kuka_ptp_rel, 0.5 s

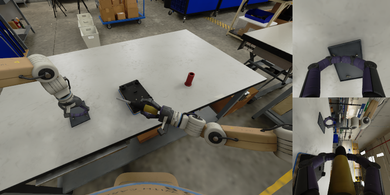R joints 47 33 -94 100 21 8 49, 403 31 156, 39 92 3, -1 -3 100, 23, tips 0 -21 130, 0 18 130. L joints 93 39 -115 83 -66 3 64, 429 346 28, 0 0 -100, -34 94 0, 0, tips 0 7 129, 0 -6 129. Torso joints 469. Base. Head 0 50. Camera 101 1 573, 64 0 -77, 0 -100 0

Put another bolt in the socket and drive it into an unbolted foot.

R: PTP_REL {A1 0.64, A2 -5.71, A3 1.30, A4 -4.66, A5 -1.40, A6 -1.32, A7 0.67}
R: GRIP(8.3)
L: PTP_REL {A1 3.49, A2 0.15, A3 0.60, A4 2.41, A5 -2.90, A6 1.53, A7 -3.25}
L: SET_thumb({thumb_x 0.0, thumb_y 0.0, thumb_z 1.1})
